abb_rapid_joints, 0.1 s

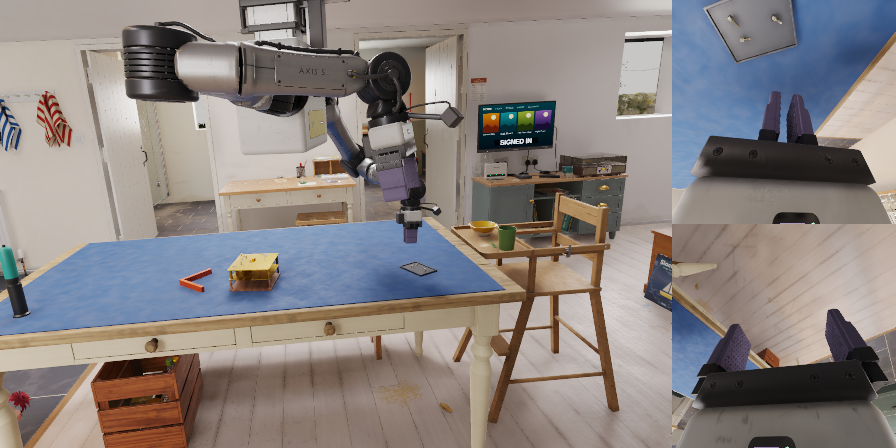R joints 73 102 -78 128 84 -76 37, 330 -499 453, 17 -3 -98, -17 -99 0, 94. L joints 15 47 -53 111 44 -79 67, 340 238 132, -3 -9 -100, 28 -96 8, 12. Torso joints 696. Base. Camera 345 -1217 587, -17 95 -26, 99 16 -5
T_ROB_R: MoveAbsJ [73.1,102.1,-77.7,127.7,83.9,-76.4,36.8], vmax, fine, tool0;
T_ROB_R: g_MoveTo 94.0;
T_ROB_L: MoveAbsJ [15.3,46.7,-53.1,110.9,44.4,-79.3,66.7], vmax, fine, tool0;
T_ROB_L: g_MoveTo 12.2;
Set_torso [696.2];
Set_base [0.0,0.0,0.0];

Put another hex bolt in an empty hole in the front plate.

T_ROB_L: MoveAbsJ [15.8,45.6,-50.9,106.7,50.3,-81.4,69.2], vmax, fine, tool0;
